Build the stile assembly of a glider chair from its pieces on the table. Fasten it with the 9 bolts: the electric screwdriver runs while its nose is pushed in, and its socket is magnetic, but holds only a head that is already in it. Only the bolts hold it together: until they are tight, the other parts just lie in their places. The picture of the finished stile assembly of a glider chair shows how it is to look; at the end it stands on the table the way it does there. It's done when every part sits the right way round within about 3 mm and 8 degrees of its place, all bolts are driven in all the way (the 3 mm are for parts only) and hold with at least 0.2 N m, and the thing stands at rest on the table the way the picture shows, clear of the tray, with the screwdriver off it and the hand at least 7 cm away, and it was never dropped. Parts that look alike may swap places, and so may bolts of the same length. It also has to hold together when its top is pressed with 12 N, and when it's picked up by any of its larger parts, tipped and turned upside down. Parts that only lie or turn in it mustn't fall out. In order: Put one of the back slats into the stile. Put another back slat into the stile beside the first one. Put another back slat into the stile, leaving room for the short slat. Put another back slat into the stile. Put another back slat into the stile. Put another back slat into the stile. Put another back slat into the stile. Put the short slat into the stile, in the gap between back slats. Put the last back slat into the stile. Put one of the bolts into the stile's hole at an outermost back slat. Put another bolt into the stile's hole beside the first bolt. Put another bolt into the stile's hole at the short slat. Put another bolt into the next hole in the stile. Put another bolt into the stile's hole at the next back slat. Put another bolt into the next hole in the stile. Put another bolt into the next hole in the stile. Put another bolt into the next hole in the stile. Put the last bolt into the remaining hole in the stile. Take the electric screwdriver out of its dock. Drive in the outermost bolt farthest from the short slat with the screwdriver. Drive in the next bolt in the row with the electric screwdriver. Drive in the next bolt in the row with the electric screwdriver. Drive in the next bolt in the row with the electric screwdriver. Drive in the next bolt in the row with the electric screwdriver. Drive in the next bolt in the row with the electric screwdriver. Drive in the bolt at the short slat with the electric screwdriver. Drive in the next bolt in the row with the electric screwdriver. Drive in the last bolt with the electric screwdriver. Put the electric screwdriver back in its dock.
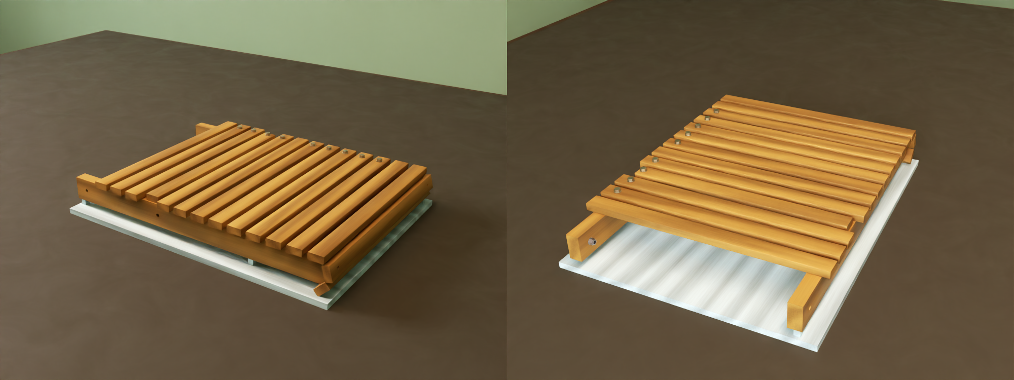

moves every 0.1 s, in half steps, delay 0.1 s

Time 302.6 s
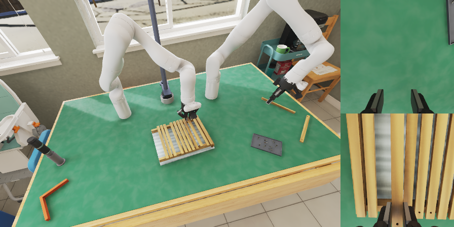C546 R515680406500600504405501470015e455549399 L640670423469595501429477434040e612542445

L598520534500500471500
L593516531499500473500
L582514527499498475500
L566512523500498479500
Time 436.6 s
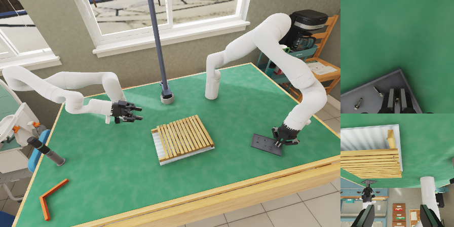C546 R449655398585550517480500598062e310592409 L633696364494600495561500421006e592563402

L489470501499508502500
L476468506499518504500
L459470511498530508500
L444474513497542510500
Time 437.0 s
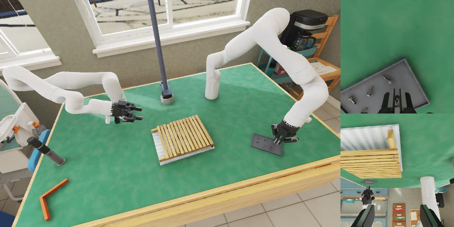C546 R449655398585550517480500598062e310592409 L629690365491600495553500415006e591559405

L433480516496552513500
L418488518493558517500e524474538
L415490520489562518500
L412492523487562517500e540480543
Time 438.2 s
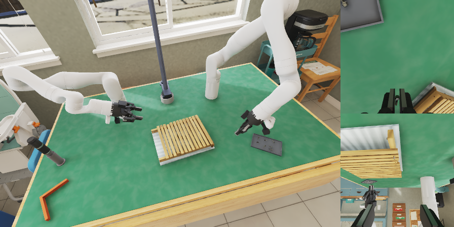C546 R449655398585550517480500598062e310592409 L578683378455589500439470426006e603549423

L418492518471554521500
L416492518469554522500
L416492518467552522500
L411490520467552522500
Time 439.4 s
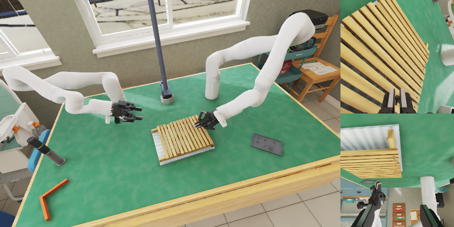C546 R449655398585550517480500598062e310592409 L524678391422562508451431554006e628570420

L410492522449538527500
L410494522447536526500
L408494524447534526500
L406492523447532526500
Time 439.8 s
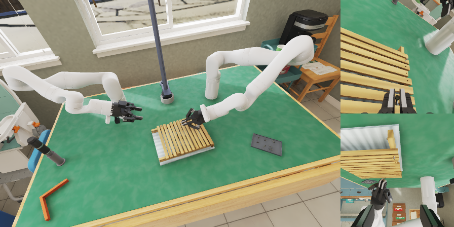C546 R449655398585550517480500598062e310592409 L505676395414550510482452586006e634590412

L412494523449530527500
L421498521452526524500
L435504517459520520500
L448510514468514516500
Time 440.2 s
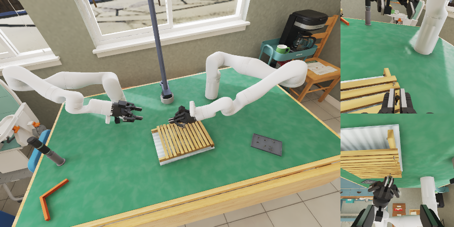C546 R449655398585550517480500598062e310592409 L488675400408538513508486599006e633612401

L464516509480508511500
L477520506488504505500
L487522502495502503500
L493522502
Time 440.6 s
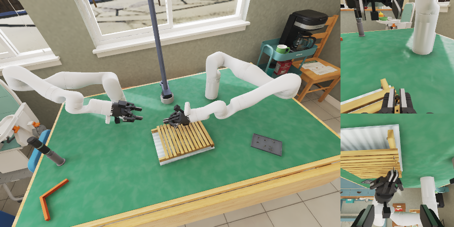C546 R449655398585551517480500598062e310592409 L481678402407533513514500599006e629624396

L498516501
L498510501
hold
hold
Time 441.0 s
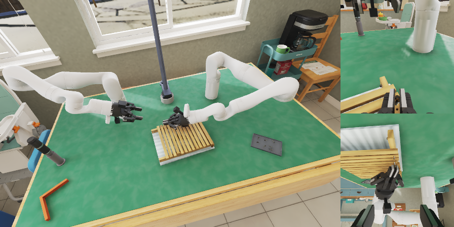C546 R449655398585551517480500598062e310592409 L480681402406533513514500599006e628629396

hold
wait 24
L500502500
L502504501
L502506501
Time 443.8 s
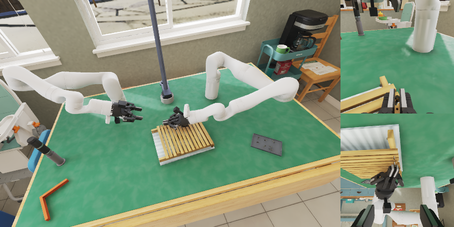C546 R449655398585550517480500598062e310592409 L480682402406533513514500599006e628629396

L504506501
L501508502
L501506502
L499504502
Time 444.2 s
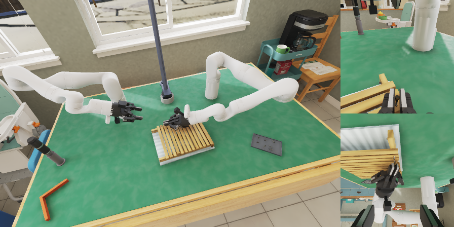C546 R449655398585550517480500598062e310592409 L480683402406533513514500599006e629630396

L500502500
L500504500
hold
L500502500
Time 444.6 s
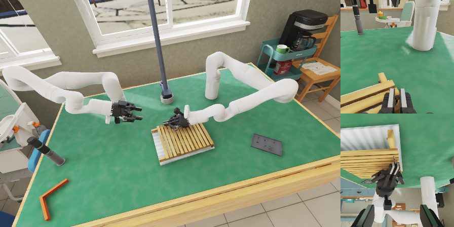C546 R449655398585550517480500598062e310592409 L480684402406533513514500599006e629631396

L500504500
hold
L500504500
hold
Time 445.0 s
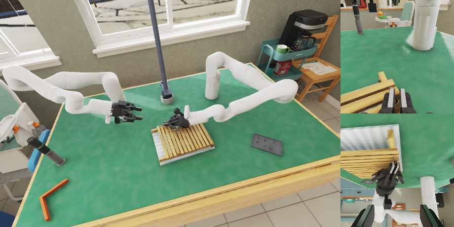C546 R449655398585550517480500598062e310592409 L480684402406533513514500599006e629632396

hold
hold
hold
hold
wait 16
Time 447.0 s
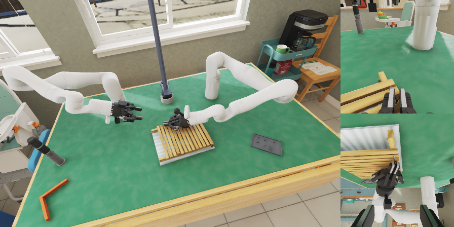C546 R449655398585550517480500598062e310592409 L480684402406533513514500599006e629632396

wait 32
L500500500500500500515
L500500500500500500504
hold
hold
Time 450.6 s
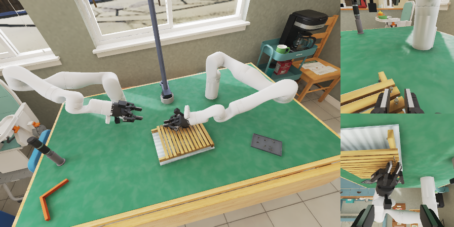C546 R449655398585550517480500598062e310592409 L480684402406533513514500599019e629632396

hold
hold
hold
L502496499
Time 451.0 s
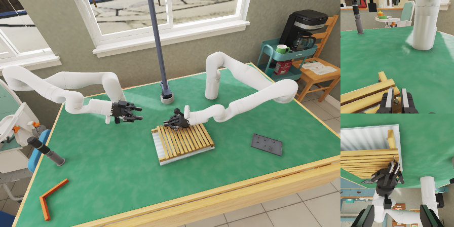C546 R449655398585550517480500598062e310592409 L480684402406533513514500599010e629632396

L504490499
L509482496499500498500
L515476498
L528470496500500494500
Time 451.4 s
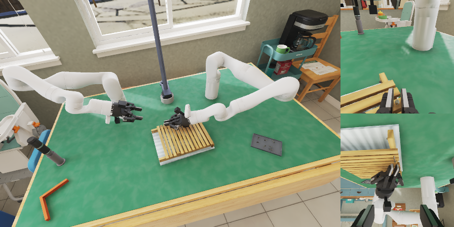C546 R449655398585550517480500598062e310592409 L482682402407534513514500599010e629629396

L543468494499500489500
L560466488497500482500
L571466483498500479500
L583466480497502474500e508358559
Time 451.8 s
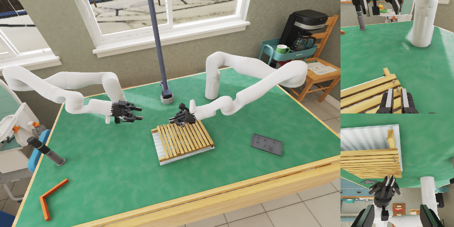C546 R449655398585550517480500598062e310592409 L492675400410542512514500599010e633612402

L592468476498502472500
L595472473496500470500
L596480471496500470500
L594488471496502470500
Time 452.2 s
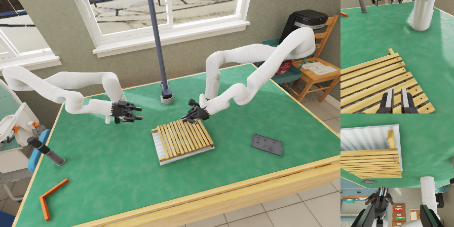C546 R449655398585550517480500598062e310592409 L511668395421560511514500599010e635584416

L595496473498502470500
L594504475496500470500
L596512476496500470500
L597520474496500470500
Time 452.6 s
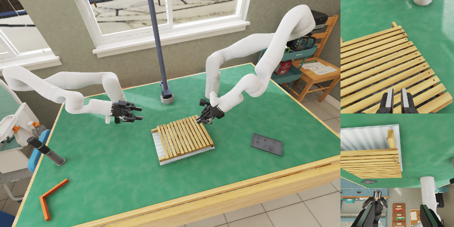C546 R449655398585550517480500598062e310592409 L531668390435576509514500599010e631566427

L601524473496500470500
L599526472497500468500
L599528474497500468500
L596528476496502470500
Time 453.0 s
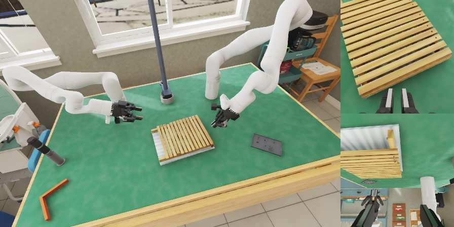C546 R449655398585551517480500598062e310592409 L551672384453588507513500599010e626558432

L600528477496500470500
L598526476497500468500
L600526477497500468500
L600524477497500468500
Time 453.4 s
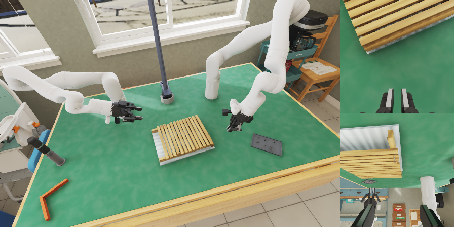C546 R449655398585551517480500598062e310592409 L572678379472596504513499599010e621554433

L598524476494500469500
L594524475494500469500
L594524477496500470500
L581520479497500474500
